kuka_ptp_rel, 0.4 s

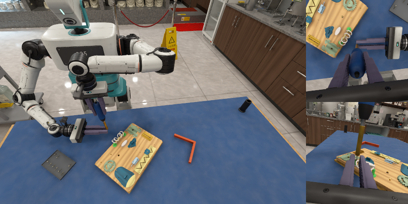R joints 16 36 -52 98 -51 39 -99, 360 51 87, 7 99 -8, 100 -7 0, 12. L joints 102 25 -86 113 -77 94 89, 361 59 249, 0 0 -100, 2 -100 0, 33. Torso joints 357. Base. Camera 801 238 768, -67 12 -73, 15 99 2

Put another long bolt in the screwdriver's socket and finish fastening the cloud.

R: PTP_REL {A1 -1.19, A2 2.32, A3 1.79, A4 0.92, A5 1.47, A6 1.68, A7 -0.81}
R: GRIP(14.7)
L: PTP_REL {A1 1.24, A2 1.87, A3 1.32, A4 -1.25, A5 1.64, A6 1.94, A7 -2.64}
L: GRIP(22.6)
